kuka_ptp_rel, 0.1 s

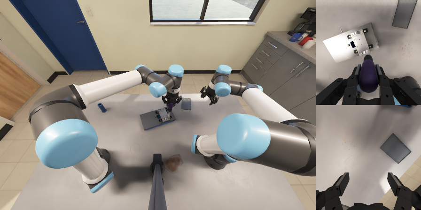R joints -17 -14 124 110 90 43, 450 -399 961, 0 1 -100, 87 50 0, 85. L joints 47 14 88 103 90 46, 369 -101 1018, 2 -1 -100, 0 -100 1, 34. Camera -86 -1 1616, 60 -1 -80, -1 -100 0

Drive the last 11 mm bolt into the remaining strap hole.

L: PTP_REL {A1 0.01, A2 0.04, A3 0.03, A4 0.06, A5 0.00, A6 0.00}
L: GRIP(24.6)
